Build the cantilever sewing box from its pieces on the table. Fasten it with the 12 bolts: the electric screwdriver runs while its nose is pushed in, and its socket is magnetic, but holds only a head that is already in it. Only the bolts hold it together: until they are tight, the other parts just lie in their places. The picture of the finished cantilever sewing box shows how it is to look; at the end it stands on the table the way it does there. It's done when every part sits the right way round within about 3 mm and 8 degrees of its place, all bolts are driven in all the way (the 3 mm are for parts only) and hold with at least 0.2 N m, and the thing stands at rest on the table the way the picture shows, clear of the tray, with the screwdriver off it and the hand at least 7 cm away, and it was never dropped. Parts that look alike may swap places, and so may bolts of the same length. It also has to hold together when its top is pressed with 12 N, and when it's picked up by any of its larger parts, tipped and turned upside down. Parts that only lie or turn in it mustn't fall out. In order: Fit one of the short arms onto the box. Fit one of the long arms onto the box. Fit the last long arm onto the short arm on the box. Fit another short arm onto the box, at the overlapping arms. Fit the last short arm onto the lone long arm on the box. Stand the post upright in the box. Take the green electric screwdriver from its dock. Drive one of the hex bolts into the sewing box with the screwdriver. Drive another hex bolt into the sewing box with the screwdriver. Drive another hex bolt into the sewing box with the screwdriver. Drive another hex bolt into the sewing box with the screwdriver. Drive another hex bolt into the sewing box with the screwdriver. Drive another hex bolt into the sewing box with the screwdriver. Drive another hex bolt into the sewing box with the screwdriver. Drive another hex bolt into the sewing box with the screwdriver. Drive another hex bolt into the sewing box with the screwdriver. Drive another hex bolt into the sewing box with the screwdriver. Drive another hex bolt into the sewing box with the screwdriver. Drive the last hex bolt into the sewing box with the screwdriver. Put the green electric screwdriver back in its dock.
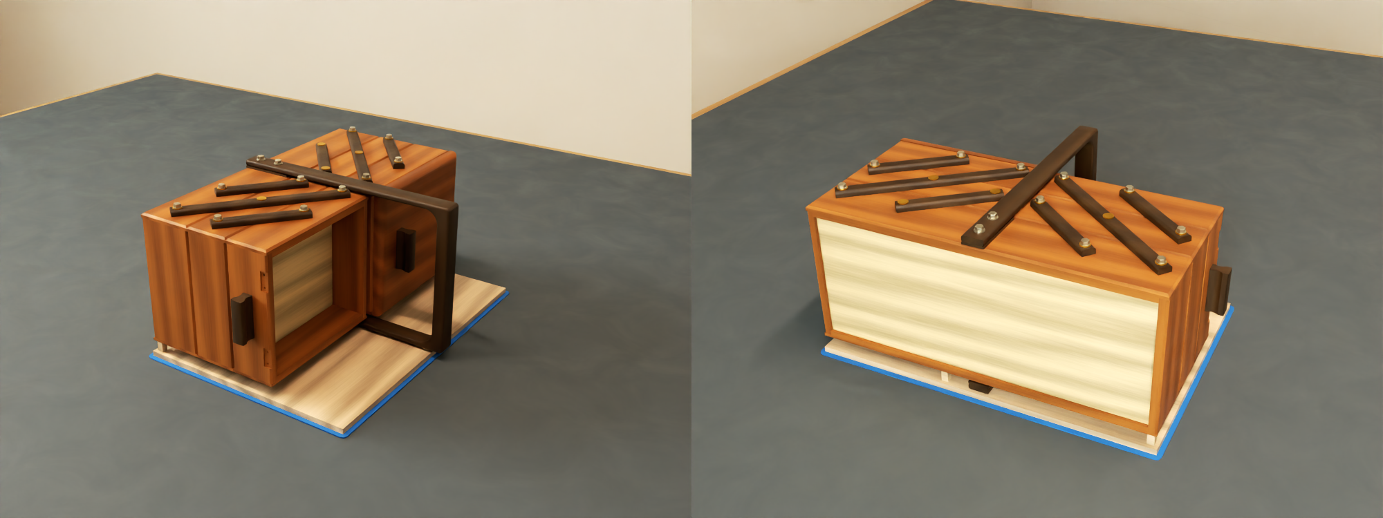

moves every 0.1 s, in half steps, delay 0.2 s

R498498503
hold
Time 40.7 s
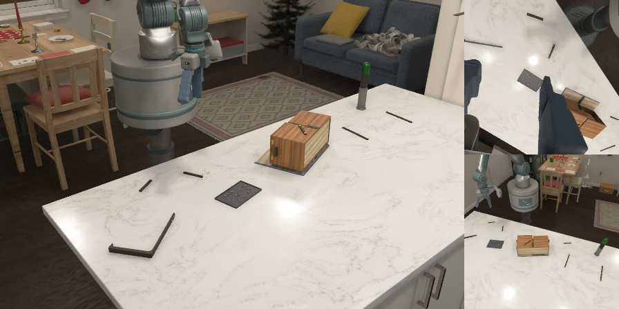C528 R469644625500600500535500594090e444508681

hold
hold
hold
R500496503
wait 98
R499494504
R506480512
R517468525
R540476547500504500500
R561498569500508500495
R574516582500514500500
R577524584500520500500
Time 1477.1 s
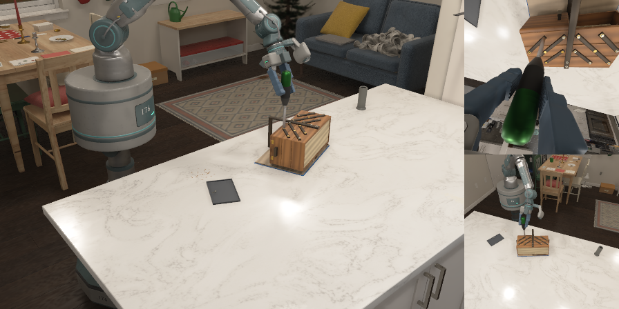C528 R552655668533585459578500562036e454541702

R430498429499536502500
R427510424500544500500
R424518422500554500500
R420524416499558502500
R418530415499560502500
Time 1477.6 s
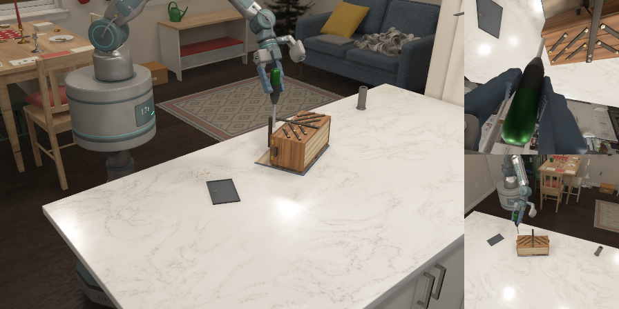C528 R538653653521585452592500539036e451538696

R417534417499560502500
R418532420500560500500
R416532421500558500500
R416532421499558502500
R415536423499558502500
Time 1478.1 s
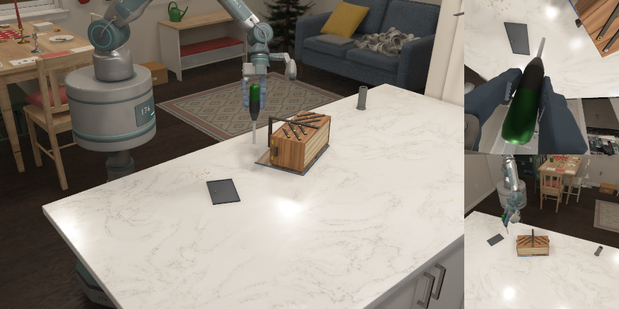C528 R518662632494585448599500488036e453544686

R417538424499558502500
R417540427500556500500
R424540432500552500500
R429540438500548500500
R437544447499538502500
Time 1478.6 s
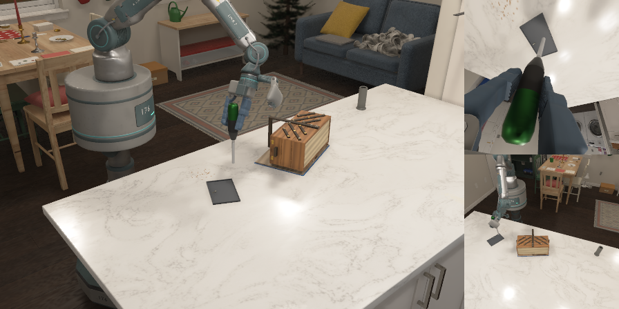C528 R498672612470586458581500442036e454553670

R448546457499528502500
R466550472499516502500
R479546487
R494530498498502499500
hold
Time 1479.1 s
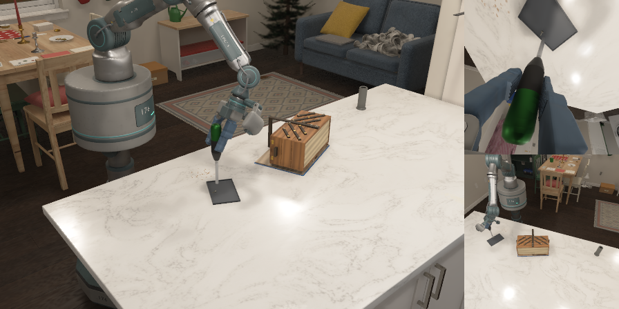C528 R485685600459585468563501422036e455564659

hold
hold
hold
hold
hold
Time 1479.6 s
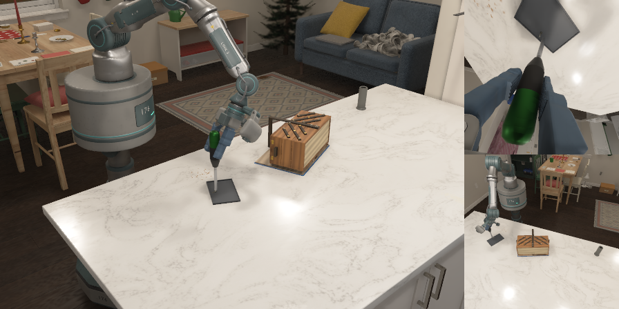C528 R485688600459585467562500422036e455564659

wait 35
R497498510
R495504521
R495512524
R495516516
R497512508
hold
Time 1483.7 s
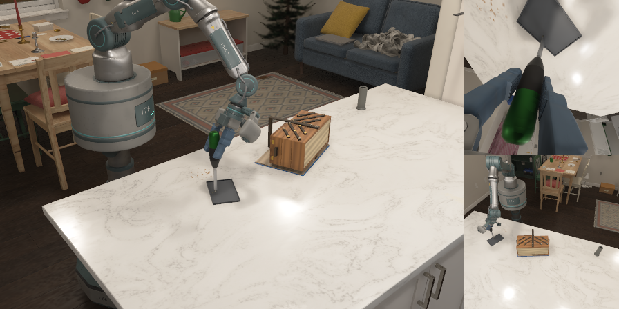C528 R484691603459585467562500422036e456565660

R499498504
hold
hold
hold
hold
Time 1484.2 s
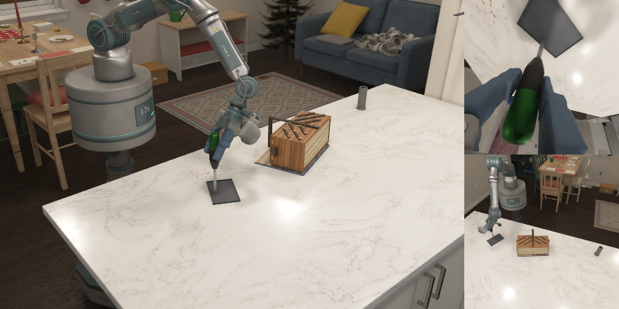C528 R484691603459585467562500422036e456566660

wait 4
R499498502503496500500
R502496497502488501500
R506496492500478500500
R509496487498466499500
R511496485498456499500
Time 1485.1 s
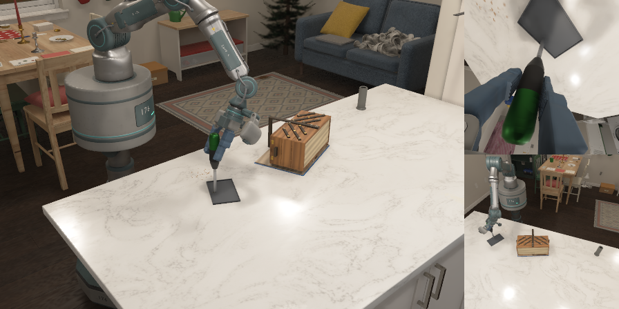C528 R485691602461585465568501427036e456565660

R511496485500452500500
R511496485500450500500
R511496485500448500500
R509496487501450498500
R504496488500454500500
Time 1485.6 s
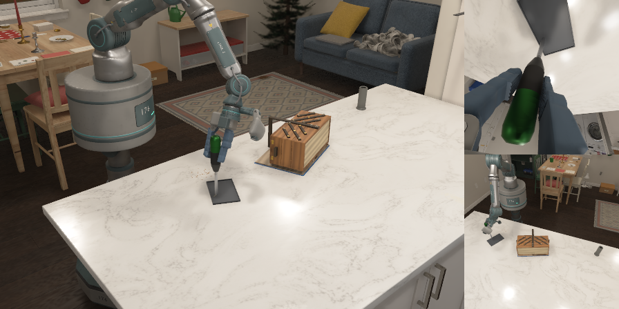C528 R488691598479585452592501461036e453560661

R501496488500460500500
R498496486500468500500
R496496485500480500500
R491496481
R492496484498498499500
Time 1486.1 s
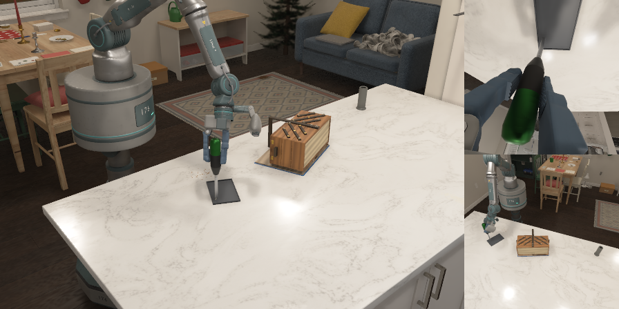C528 R489691594495586449600501492036e449556659

R494496491
R498492499
R502480504499496504500
R508470506500488507500
R517472510498476513500
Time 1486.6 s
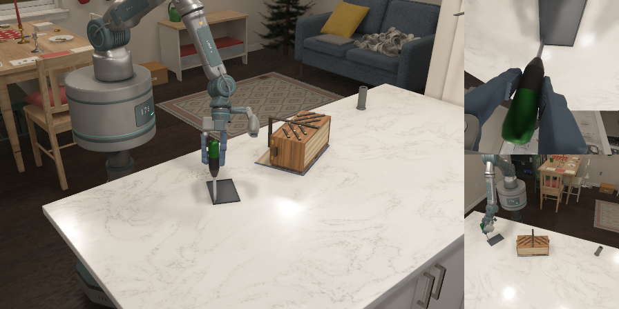C528 R488691592496585448600501494036e448556658

R525482516496466519500
R533492519497458525500
R537498524498454530500
R534502528498450533500
R534504532498448533500
